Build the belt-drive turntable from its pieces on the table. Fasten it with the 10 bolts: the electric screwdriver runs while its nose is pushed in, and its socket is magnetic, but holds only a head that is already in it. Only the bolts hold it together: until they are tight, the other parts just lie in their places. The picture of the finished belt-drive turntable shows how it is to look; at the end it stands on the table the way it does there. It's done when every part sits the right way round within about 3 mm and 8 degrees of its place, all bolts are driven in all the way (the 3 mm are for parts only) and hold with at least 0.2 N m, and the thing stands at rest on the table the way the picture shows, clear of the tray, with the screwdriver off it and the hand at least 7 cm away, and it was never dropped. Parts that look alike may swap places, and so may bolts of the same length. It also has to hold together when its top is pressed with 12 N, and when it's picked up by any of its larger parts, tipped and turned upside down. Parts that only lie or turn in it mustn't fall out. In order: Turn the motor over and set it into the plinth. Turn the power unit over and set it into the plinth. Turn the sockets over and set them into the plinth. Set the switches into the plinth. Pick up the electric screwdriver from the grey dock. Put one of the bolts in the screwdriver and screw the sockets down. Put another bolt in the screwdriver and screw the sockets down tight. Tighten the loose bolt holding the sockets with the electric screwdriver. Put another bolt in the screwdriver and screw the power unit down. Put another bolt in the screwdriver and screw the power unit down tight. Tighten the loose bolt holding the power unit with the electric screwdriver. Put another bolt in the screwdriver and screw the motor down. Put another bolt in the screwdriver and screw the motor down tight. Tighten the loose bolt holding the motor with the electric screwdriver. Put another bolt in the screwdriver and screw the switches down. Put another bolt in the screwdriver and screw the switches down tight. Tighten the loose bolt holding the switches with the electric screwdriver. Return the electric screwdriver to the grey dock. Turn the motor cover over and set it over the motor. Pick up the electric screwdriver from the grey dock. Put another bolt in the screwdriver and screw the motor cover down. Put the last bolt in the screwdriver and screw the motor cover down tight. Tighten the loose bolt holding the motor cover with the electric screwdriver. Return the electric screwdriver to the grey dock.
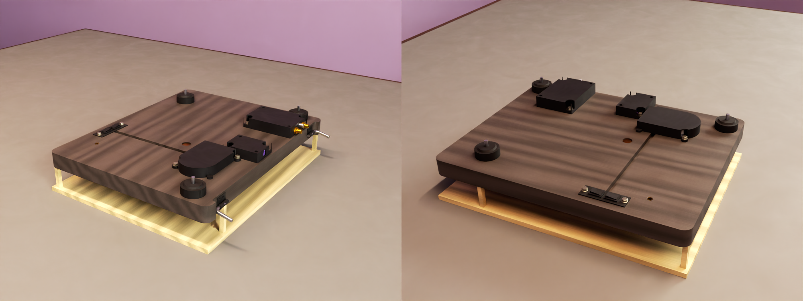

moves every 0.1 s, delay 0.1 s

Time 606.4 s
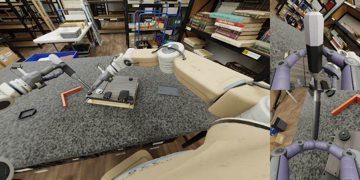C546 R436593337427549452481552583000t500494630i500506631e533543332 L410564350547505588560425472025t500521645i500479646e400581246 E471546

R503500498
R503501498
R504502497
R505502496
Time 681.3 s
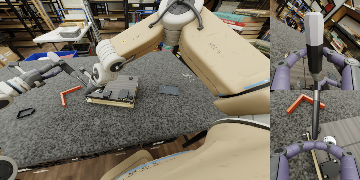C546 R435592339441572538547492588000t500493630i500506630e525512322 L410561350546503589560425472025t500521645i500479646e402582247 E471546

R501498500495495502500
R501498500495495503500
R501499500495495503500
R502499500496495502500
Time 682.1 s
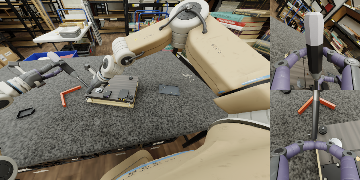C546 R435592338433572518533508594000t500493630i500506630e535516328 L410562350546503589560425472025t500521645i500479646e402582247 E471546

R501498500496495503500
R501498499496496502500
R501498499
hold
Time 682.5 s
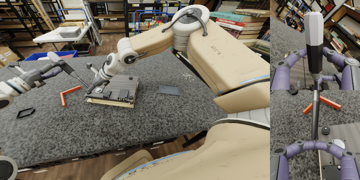C546 R435591338429570509526515595000t500493630i500506630e538519330 L410561350546503589560425472025t500521645i500479646e401582247 E471546

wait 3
Ri500495498
R501499499500499500500
R501499499499498501500
R501499499497498501500
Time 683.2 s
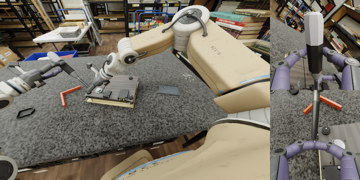C546 R435591338429570508525515596000t500493630i500506631e538519330 L410562350546503589560425472025t500521645i500479646e402582247 E471546

R501498499496497501500
R501498500496495502500
R501499500496495503500
R501499499495495502500
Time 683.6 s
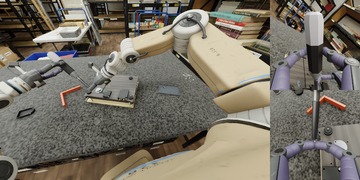C546 R435591338427569500519521596000t500493630i500506631e540522331 L410562350546503589560425472025t500521645i500479646e402582247 E471546

R501498499495495502500
R501498500495495502500
R501499500495495502500
R500499499496495503500
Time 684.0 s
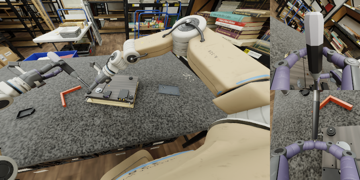C546 R435591338426566489512529595000t500493630i500506631e541525332 L410562350546503589560425472025t500521645i500479646e402582247 E471546

R501499499495495503500
R501498499495495502500
R501499499495495502500
R500499499496495502500
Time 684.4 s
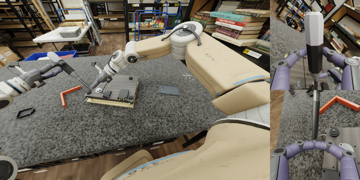C546 R435591337425563480504535594000t500493630i500506631e541528333 L410562350546503589560425472025t500521645i500479646e402582247 E471546

R501499499496495502500
R501498499495495502500
R501499499495495502500
R501499499496495502500
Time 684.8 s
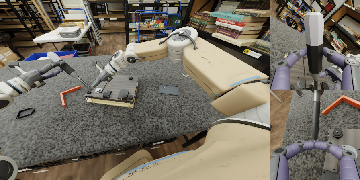C546 R436591337425558469495542590000t500493630i500506631e540532333 L410562350546503589560425472025t500521645i500479646e402582247 E471546

R501499499495495503500
R500498499495495503500
R500498499495495502500
R501499499496495502500
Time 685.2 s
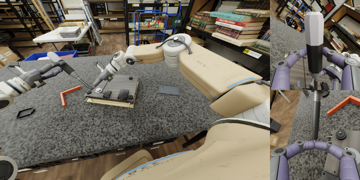C546 R436591337425553460487548587000t500493630i500506631e537537333 L410562350546503589560425472025t500521645i500479646e402582247 E471546

R501499499497496502500
R502499499497498501500
R502499498498499501500
hold
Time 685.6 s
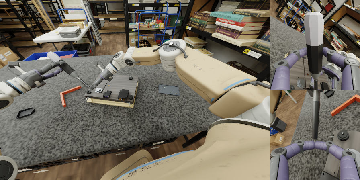C546 R436590337427549453481552583000t500493630i500506631e534541332 L410562350546503589560425472025t500521645i500479646e402582247 E471546

Lt500471487
hold
hold
hold
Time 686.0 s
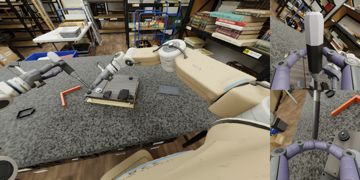C546 R436591337427548452480552583000t500493630i500506631e534541332 L410562350546503589560425472025t500521645i500479646e402582247 E471546

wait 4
R500498499
hold
R501498498
R502499498i500496498
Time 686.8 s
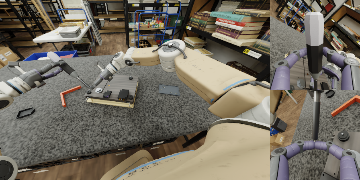C546 R436590337427548452480552583000t500493630i500506631e534541332 L410562350546503589560425472025t500521645i500479646e402582247 E471546

R502499498
R503500498i500497498
R503500498t500503498 Lt500471486
R503500497
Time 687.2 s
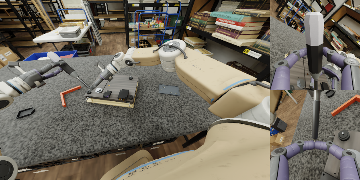C546 R436591337427548452481552583000t500493630i500506631e534541332 L410562350546503589560425472025t500521645i500479646e402582247 E471546

R504501497
R504502497
R505503496
R505503495
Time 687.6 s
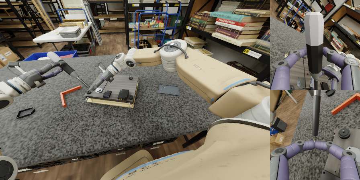C546 R437592336427548452481552583000t500493630i500506631e536541333 L410562350546503589560425472025t500521645i500479646e402582247 E471546

R504503495
hold
hold
hold
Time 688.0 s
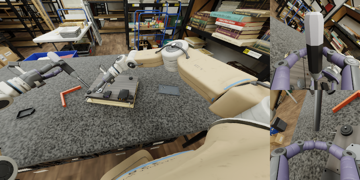C546 R438594335427548452481552583000t500493630i500506631e537542333 L410562350546503589560425472025t500521645i500479646e402582247 E471546

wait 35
R501497499
R500496500
R499494501
R498494502
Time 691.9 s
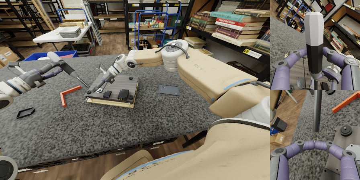C546 R438593335427548452481552583000t500493630i500506631e537542333 L410562350546503589560425472025t500521645i500479646e402582247 E471546

R497494501
R498494500
R499495499
R500496500
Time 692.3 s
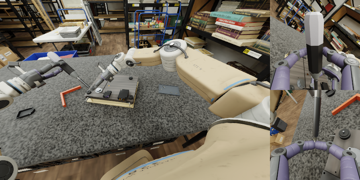C546 R437591337427548452480552583000t500493630i500506631e535541333 L410562350546503589560425472025t500521645i500479646e402582247 E471546

hold
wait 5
R501499498t500504497i500496498
R501499498501501499500
R501499498502502499500
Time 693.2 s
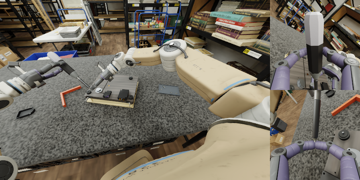C546 R436591337427548452481552583000t500493630i500506631e535541332 L410562350546503589560425472025t500521645i500479646e402582247 E471546

R501498498503503499500
R501498499504504498500
R500497499505505498500
R500497498505505498500
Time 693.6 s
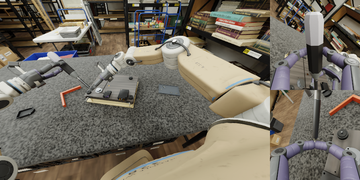C546 R436591337426552458485549586000t500493630i500506631e537538333 L410562350546503589560425472025t500521645i500479646e402582247 E471546

R500497498505505498500
R501498498504505498500
R501498499504504498500
R501498499503503499500
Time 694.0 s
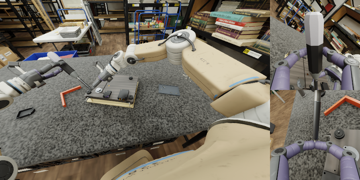C546 R436591337425557467494543590000t500493630i500506631e540533333 L410562350546503589560425472025t500521645i500479646e402582247 E471546

R501498499502502499500
R501498499503502499500
R501498498503503499500
R501498498504504498500
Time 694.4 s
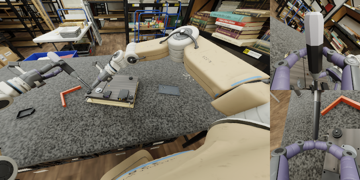C546 R435591337424560473498539592000t500493630i500506631e540531333 L410562350546503589560425472025t500521645i500479646e402582247 E471546

R501498499504504498500
R501498499504504498500
R501498498504504498500
R500498498504504499500
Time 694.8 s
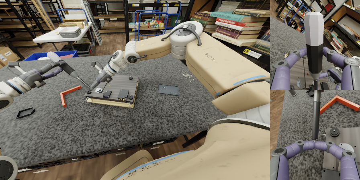C546 R436591338425563481505534594000t500493630i500506631e541528333 L410562350546503589560425472025t500521645i500479646e402582247 E471546

R500498499504504499500
R501498499504504498500
R501498498504504498500
R500498498504505498500
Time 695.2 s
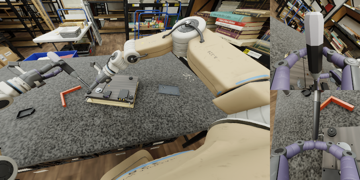C546 R435591338425566489511528595000t500493630i500506631e541525332 L410561350546503589560425472025t500521645i500479646e401582247 E471546

R500498498504505498500
R501498499504504499500
R501498499504504499500
R501498499504504498500
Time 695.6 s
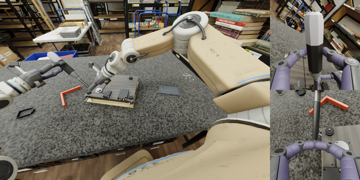C546 R435591338427568498518522596000t500493630i500506631e541522332 L410561350546503589560425472025t500521645i500479646e402582247 E471546

R500498499504504498500
R500498498504504498500
R501498499504504498500
R501498499504504499500
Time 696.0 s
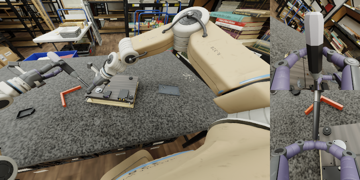C546 R435591338429570507525516595000t500493630i500506631e539520330 L410561350546503589560425472025t500521645i500479646e402582247 E471546

R501499499504504498500
R500499499504504498500
R500498498503504499500
R501498498502503499500
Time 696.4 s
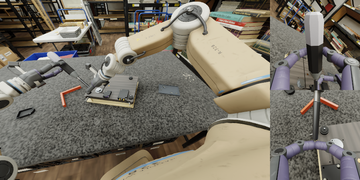C546 R435591338431571515531510595000t500493630i500506631e536518329 L410562350546503589560425472025t500521645i500479646e402582247 E471546

hold
hold
hold
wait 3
R500498499501501500500
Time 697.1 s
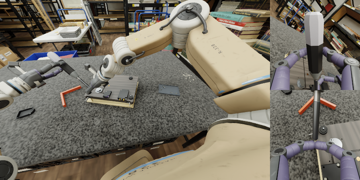C546 R435591338433572518534508594000t500493630i500506631e535517328 L410562350546503589560425472025t500521645i500479646e402582247 E471546

R500498499502502499500
R501498499503503499500
R501498499504503499500
R500499498504504498500
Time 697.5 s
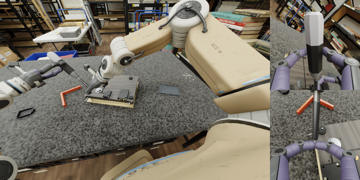C546 R435591338434572523537504593000t500493630i500506631e534516327 L410561350546503589560425472025t500521645i500479646e402582247 E471546

R500499499504504498500
R501498499504504498500
R501498499504504498500
R500499498504504499500
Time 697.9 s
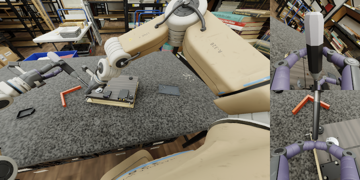C546 R435591338437572530542499591000t500493630i500506631e530514325 L410562350546503589560425472025t500521645i500479646e402582247 E471546

R500499499504505499500
R501498499504505498500
R501498499504504498500
R501499498504504498500
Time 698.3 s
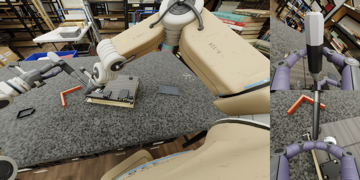C546 R435592339441572538547492588000t500493630i500506631e526512322 L410562350546503589560425472025t500521645i500479646e402582247 E471546

R501499499504504498500
R501498499504504498500
R501499499504504498500
R501499499505505499500
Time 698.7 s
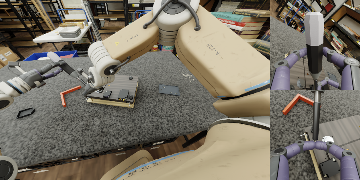C546 R435591339447571546553485584000t500493630i500506631e521511319 L410562350546503589560425472025t500521645i500479646e402582247 E471546

R501499499505505499500
R501499498504504498500i500495497
R502499498504504498500
R502499499504504498500
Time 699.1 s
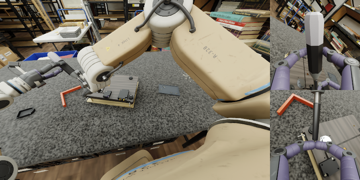C546 R435592339452569554558478579000t500493630i500506631e516511315 L410562350546503589560425472025t500521645i500479646e402582247 E471546

R501499499504504498500t500505496i500494496
R501499499503504499500i500493496
R502498499503503499500t500506496i500492496
Ri500491495
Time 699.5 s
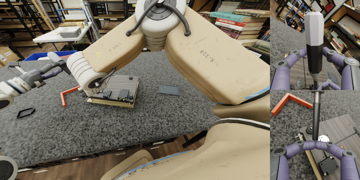C546 R435592339457567560561473574000t500493630i500506631e511512311 L410562350546503589560425472025t500521645i500479646e402582247 E471546

Rt500507495
Ri500490494
Rt500508494i500489493
R501499499
hold
R501500499t500504497i500494497
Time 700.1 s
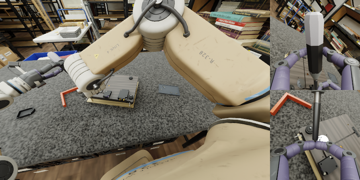C546 R435592339457567561562472574000t500493630i500506631e510512310 L410562350546503589560425472025t500521645i500479646e402582247 E471546

R501499500t500499500i500499500
Rt500498500i500502500
Rt500496500i500505500
Rt500496500
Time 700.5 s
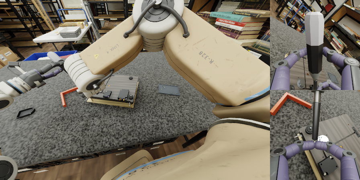C546 R435592339457567561562472574000t500492630i500506631e510512309 L410562350546503589560425472025t500521645i500479646e402582247 E471546

R502499499t500498500
R503500499t500499500
R503500499
R504500498
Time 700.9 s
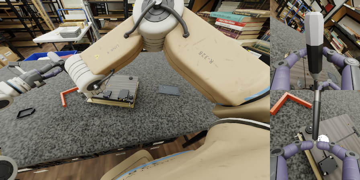C546 R435592339457566561562472574005t500489630i500510631e510512310 L410562350546503589560425472025t500521645i500479646e402582247 E471546

R504501498
R504502498
R505503497
R505503496
